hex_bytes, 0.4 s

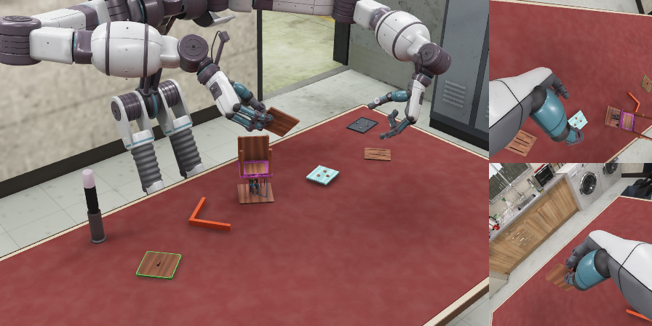R 37 757 1502, 82 56 13, -7 32 -95, 0, tips 22 48 153, 34 68 154, 10 68 154. L 411 937 1820, -85 51 15, -29 -69 67, 55, tips 21 -6 153, 21 -110 155, 8 -54 93. Base. Camera 1180, -1 51 86, 100 2 0

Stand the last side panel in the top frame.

7658136845246AB97CFFF8008008008008008008008008005A481F7D88976D2A39886800800800800800800800800800800800800
